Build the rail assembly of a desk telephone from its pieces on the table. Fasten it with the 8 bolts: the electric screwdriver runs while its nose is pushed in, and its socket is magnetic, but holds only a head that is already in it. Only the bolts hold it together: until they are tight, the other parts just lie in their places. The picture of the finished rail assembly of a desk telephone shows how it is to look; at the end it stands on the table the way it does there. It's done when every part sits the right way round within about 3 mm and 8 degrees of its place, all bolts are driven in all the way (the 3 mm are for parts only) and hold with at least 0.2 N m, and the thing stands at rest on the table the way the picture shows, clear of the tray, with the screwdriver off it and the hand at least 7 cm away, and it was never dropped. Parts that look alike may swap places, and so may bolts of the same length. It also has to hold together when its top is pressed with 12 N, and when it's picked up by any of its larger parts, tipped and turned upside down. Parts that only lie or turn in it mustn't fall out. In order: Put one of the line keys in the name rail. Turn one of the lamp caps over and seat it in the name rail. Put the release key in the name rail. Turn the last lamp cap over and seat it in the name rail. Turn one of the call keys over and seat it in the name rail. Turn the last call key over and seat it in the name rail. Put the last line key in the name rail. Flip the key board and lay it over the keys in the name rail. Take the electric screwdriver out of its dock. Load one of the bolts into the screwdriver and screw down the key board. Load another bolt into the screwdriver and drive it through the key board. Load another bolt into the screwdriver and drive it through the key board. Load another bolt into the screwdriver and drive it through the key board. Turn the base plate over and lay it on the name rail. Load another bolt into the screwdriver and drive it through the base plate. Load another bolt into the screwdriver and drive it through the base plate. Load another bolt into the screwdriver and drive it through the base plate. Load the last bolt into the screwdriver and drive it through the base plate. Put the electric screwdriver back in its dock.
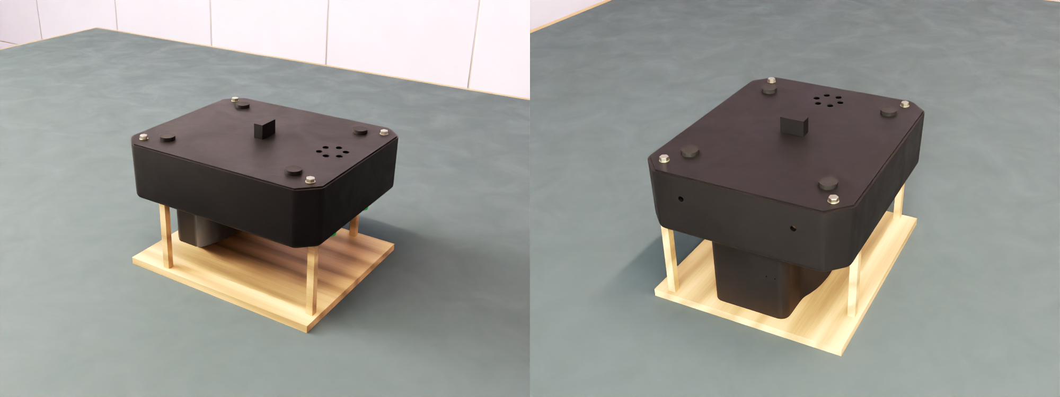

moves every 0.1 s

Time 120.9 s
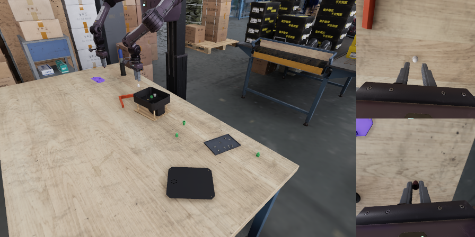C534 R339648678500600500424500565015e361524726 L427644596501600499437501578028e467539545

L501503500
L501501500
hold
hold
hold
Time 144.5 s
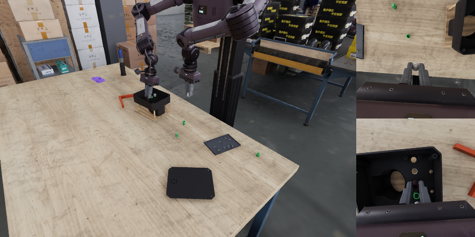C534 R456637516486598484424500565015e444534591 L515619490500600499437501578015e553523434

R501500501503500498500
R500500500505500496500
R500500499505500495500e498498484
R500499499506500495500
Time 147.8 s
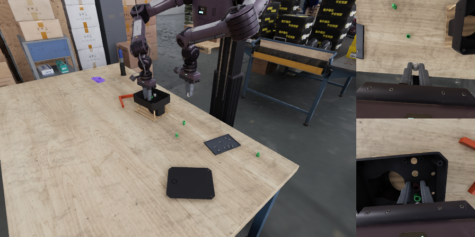C534 R455640515499600500424500564022e445535580 L515619490500600499437501578015e553524434

R501495501 L497498503503500503500
R501490500 L491496506508499506500
R501483500 L483493510514498510500
R501477500499500499507 L475490515520497515500
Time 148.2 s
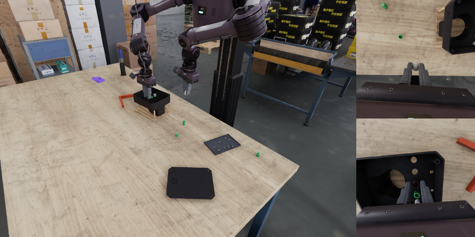C534 R455635515499600499424500565022e444533581 L510617493491599511437486576015e561524431

R502474501498499498500 L468487518526497519500
R503474503495498496500 L465484520529497521500
R503475502489497492500 L464482519530496522500e536512499
R503478503483496487500 L463481519531496522500
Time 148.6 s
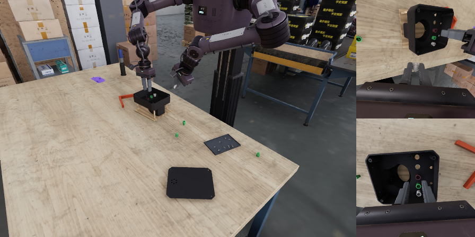C534 R456624515506599490422511562029e442528591 L495611501463579548444440557015e579528429

R504480504478495484500 L461479519533497523500
R505481504474494483500e509492552 L462478519533497523500
R506481504472494482500 L465479517532497521500
R505479505471494482500 L470481514529498519500
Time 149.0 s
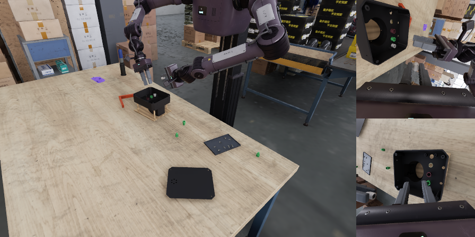C534 R458615517533584457426551544029e446525614 L478602509441532574469406516015e582541434

R504478506469494482500 L476484512523499515500
R503477507468495482500 L483489510517499511500
R503477507469496483500 L490493507510500506500
R504478507470497485500 L496497504504500503500
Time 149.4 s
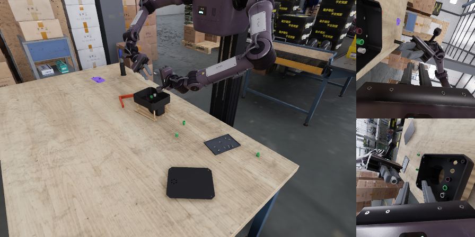C534 R459606519555545430442581507029e451526625 L469597513438502578485402490015e577552441

R505479506471497486500
R506482504475498487500
R507486500481499490500
R508492497488499494500
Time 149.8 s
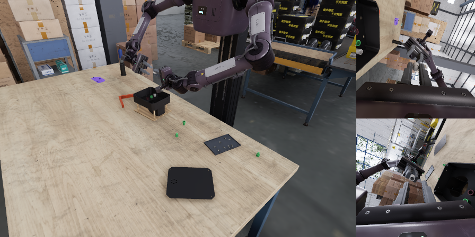C534 R461598521562507422458587474029e454533625 L469597513437500578486401489015e577552441

R509496493494500497500 L501499500
R509498492
R507499494499500499500
R504499497
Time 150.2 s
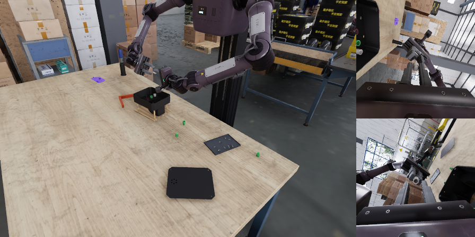C534 R464597518563500422461587469029e455536624 L469597513437500578486401490015e577552441

hold
R502500499
hold
hold
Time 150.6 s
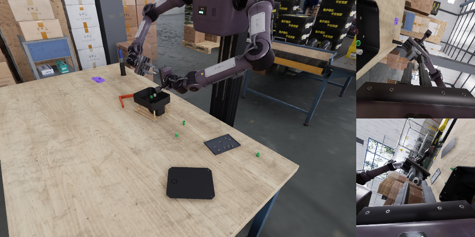C534 R464597518563500422461587469029e455537624 L469597513437500578486401490015e577552441

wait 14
R502499499
R504499497
R506498495
R508498493
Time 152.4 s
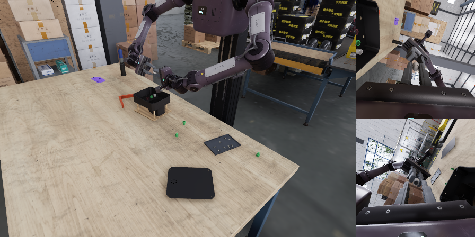C534 R466596516563500422461587468029e455537623 L469597513437500578486401490015e577552441

R508499492
R507500493
R505500496
R503500497
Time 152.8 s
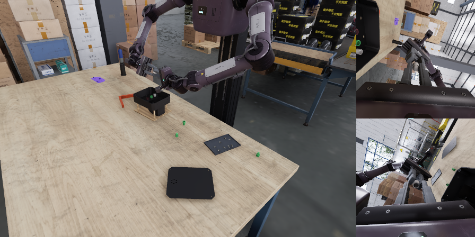C534 R468597514563500422461587469029e455538622 L469597513437500578486401490015e577552441

Re498498496
hold
hold
R502500500500500500472
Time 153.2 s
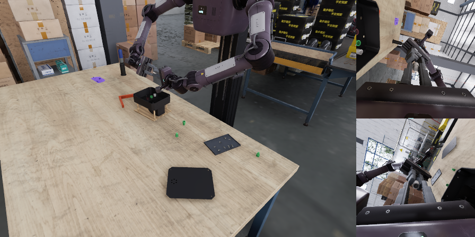C534 R468597513563500422461587469029e455538622 L469597513437500578486401490015e576552441

hold
hold
hold
hold
hold
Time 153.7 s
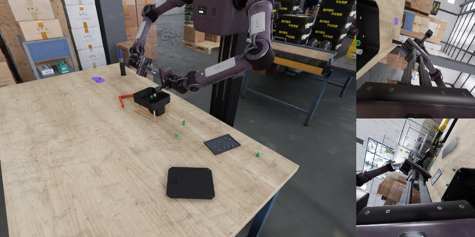C534 R468597513563500422461587469015e455538621 L469597513438500578486402489015e576552441

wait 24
L501499500500500500514
L501499500500500500512
hold
hold
hold
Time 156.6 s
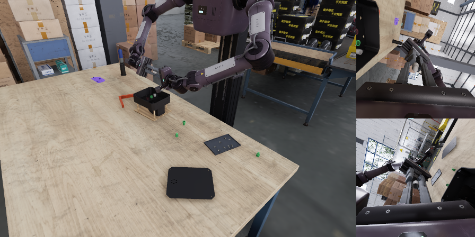C534 R468597513563500422461587469015e455538622 L469597513438500578486402489027e576552441

hold
L502499500
R500499502 L504500498
R499500503501500501500 L505500496
R497502503503500502500 L508503491498500499505
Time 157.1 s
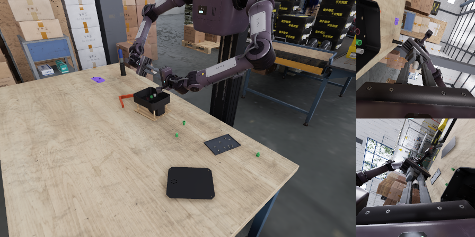C534 R467597514563501422461587470015e455537622 L470597512438501578486402490027e577552441

R495504502507500503500 L511506485495500497500
R492508499514501507500 L514513476489500493500
R490512496521501511500 L516521469482501489497
R490516493526501513500 L518529462476501485500
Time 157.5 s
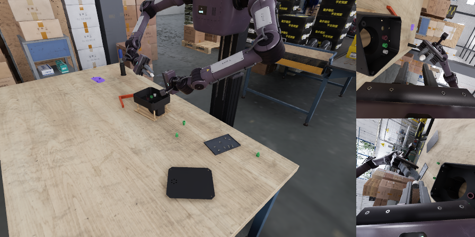C534 R463602513560528425450586492015e452532622 L476605500440526576473404511032e581544436

R489519491529502515500 L520534457472501482500
R488519491530503517500 L521536454470502480500e490467486
R488518492532504518500 L520536453469503479500
R487517493531505518500 L521536451468503478500
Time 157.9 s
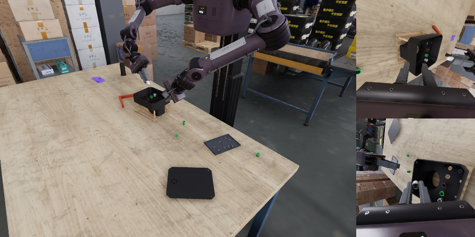C534 R457610509543572446431565531015e447527615 L485621479457572554448431551029e579530429

R486516494530506518500e485494456 L524537449468503477500
R486516494530506519500 L525535450469504478500
R485516494529507520500 L524532454470504479500
R488517495526506518500 L520528461475503482500
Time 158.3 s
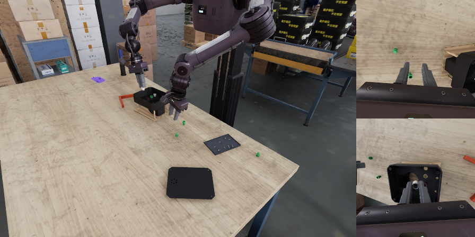C534 R450618507515597482422523558015e442525593 L495636458488598516436480575029e565524430

R491517496521505515500 L514523470481503486500
R494518498514504511500e505503455 L510519482487502490500
R497520500509503507500 L506515492493501495500
R499518500 L503511499
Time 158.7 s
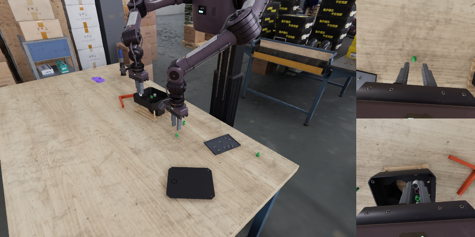C534 R447626506500600501423499564015e443526574 L499644450500600500437500578029e555527435

R501515501501500501500 L501507501
R502511501
R502507500
R501503500
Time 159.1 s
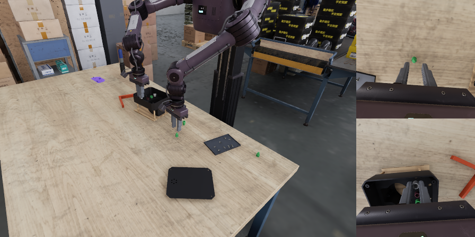C534 R447631505499600501423499564015e444529572 L499645450500600500437500578029e554528435

hold
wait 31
R499500500
R498501499
R498504498
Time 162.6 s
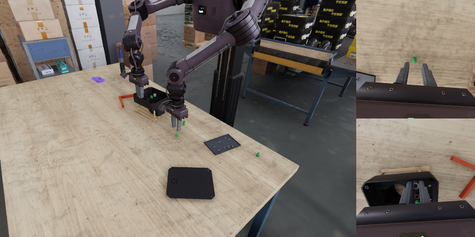C534 R447631505499600501423499564015e445529571 L499645450500600500437500578029e554528435

R498506498499501500500
R499508499
R500508500
R501507500
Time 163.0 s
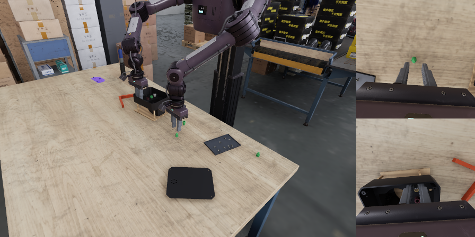C534 R446635504500600501424499565015e446531570 L499645450500600500437500578029e554528435

R500505500
hold
R501501501
hold
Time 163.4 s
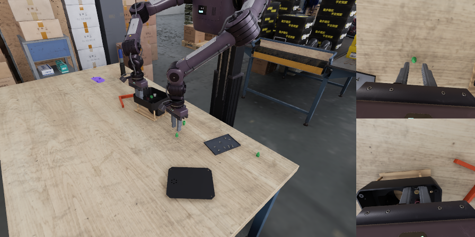C534 R446636504500600500424499565015e446532570 L499645450500600500437500578029e554528435

hold
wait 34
L501500500
L501502500
L502505500
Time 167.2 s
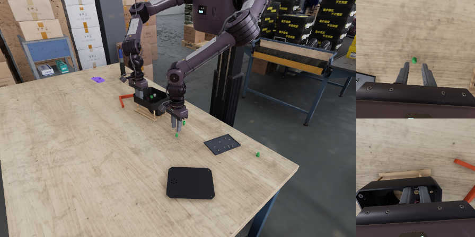C534 R446637504500600500424499565015e446532570 L499646450500600500437500578029e554528435

L502509500
L502512499
L503512499
L502511500
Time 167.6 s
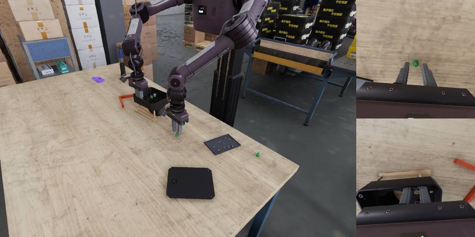C534 R446637504500600500424499565015e446532570 L500652449500600500437500578029e554531437

L501508501
L500504500
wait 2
L501499501500500500472
hold
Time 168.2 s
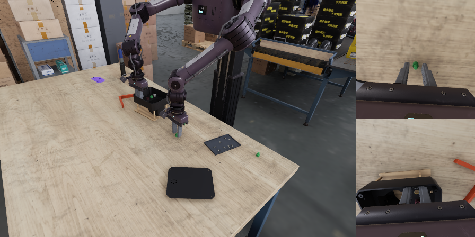C534 R446637504500600500424499565015e446532570 L500654449500600500437500578029e553533438

hold
hold
hold
hold
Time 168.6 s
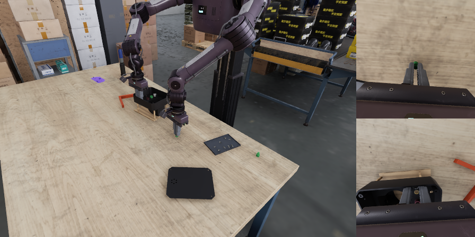C534 R446637504500600500424499565015e446532570 L500654449500600500437500578007e553533438

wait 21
R501500501500500500514
R501500501500500500506
R501499501
hold
hold
hold
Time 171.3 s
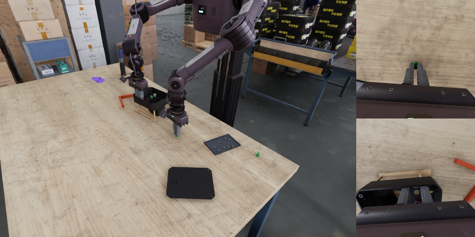C534 R446637504500600500424499565021e446532570 L500654449500600500437500578007e553533438

R501498501 L501498501
R501495502 L501494501
R502490503500500500507 L500489502500499500500
R503483503500499500500 L498482506502498502500
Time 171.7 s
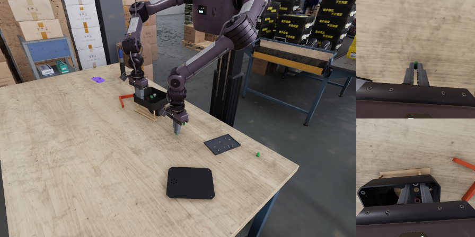C534 R446634505500600501424499565021e445531571 L499650450499600501436499577007e554531437

R503478504498497499500e494488507 L496477511506496504500
R504477505496493498500 L493475519511493507500e516490489
R505480505493487496500 L488474528517490510500
R506485506488479494500 L484473537523486513500
